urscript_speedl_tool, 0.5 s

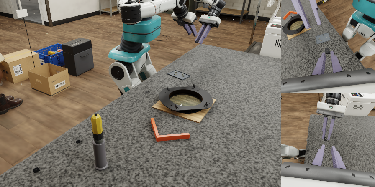R 298 404 1420, 48 74 47, 69 1 -72, 28. L 359 479 1500, -47 79 -39, -59 5 81, 21. Base. Camera 1400, 0 49 87, 100 0 0

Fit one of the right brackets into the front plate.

speedl(in_tool([0.014, -0.014, 0.075, -0.05, 0.08, 0.04]), a=5) # right
rq_move(200) # right
speedl(in_tool([0.045, -0.026, -0.009, 0.02, 0.23, -0.20]), a=5) # left
rq_move(216) # left
set_base([0.000, 0.000, 0.000])
